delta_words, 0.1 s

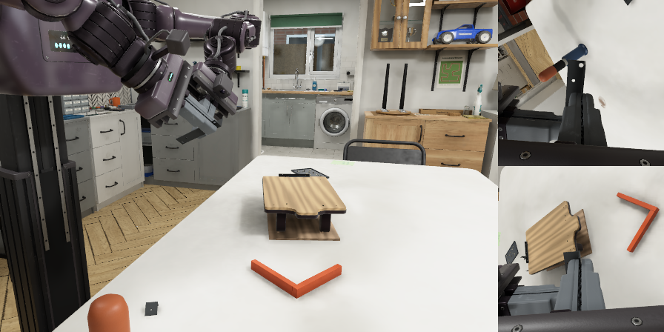R -68 82 602, 62 64 45, -12 64 -76, 1. L -87 96 639, -13 64 -76, 62 65 44, 0. Base. Camera 395, 0 25 97, 100 -1 0

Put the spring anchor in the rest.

R near 1 open 15 L right 0 tipaway 0 close 1
